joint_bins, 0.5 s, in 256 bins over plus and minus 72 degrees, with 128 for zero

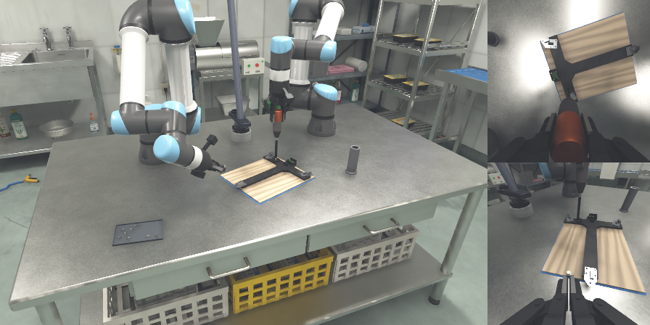R joints -14 11 124 91 55 31, 413 -229 95, -40 70 -59, 87 50 0, 2. L joints 40 -7 116 110 90 40, 298 49 216, 0 0 -100, 0 -100 0, 35. Camera 1451 -522 700, -82 31 -48, 35 94 0

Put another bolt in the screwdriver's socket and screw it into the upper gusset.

128 128 128 128 128 128 0 128 127 128 127 128 128 1
